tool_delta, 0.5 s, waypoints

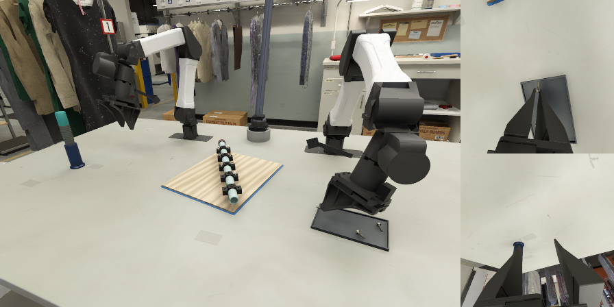R -383 254 859, -26 91 -32, 77 0 -63, 61. L 200 342 459, -33 94 0, 77 27 57, 8. Camera 381, -2 41 91, 100 4 0

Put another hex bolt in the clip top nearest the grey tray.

R500500500500500500500 L550452513532487583492
